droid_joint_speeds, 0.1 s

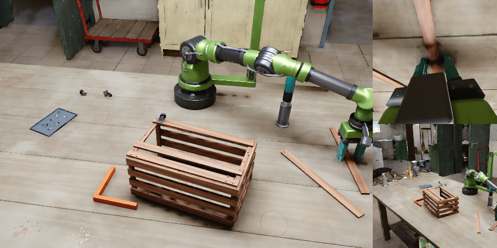R joints -54 75 35 32 -63 93 -144, 279 543 13, 1 0 -100, -15 99 -1, 44. Camera 1207 175 805, -78 -14 -61, -16 99 -1

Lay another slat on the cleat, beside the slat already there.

[0.00, 0.00, 0.00, 0.00, 0.00, 0.00, 0.00, 0.93]
